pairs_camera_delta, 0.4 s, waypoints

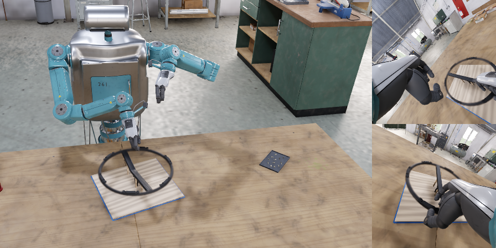R -211 104 1714, 24 83 51, 3 52 -86, 17, tips 17 25 107, 17 70 107, 7 43 74. L -108 -86 1594, -8 96 28, 10 -27 96, 11, tips 17 -29 107, 17 -66 107, 7 -43 74. Base. Camera 1093, 5 -85 -52

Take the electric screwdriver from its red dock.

R: position x=-15 y=-26 z=-17 rotation rx=+0.0 ry=-0.1 rz=+0.0 grip=+1 thumb thumb_x=+0 thumb_y=+0 thumb_z=+0 index index_x=+1 index_y=+0 index_z=+0 middle middle_x=+0 middle_y=+0 middle_z=+0 | L: position x=+0 y=+0 z=+0 grip=+1 thumb thumb_x=+0 thumb_y=+0 thumb_z=+0 index index_x=+0 index_y=+1 index_z=+0 middle middle_x=+0 middle_y=+0 middle_z=+0
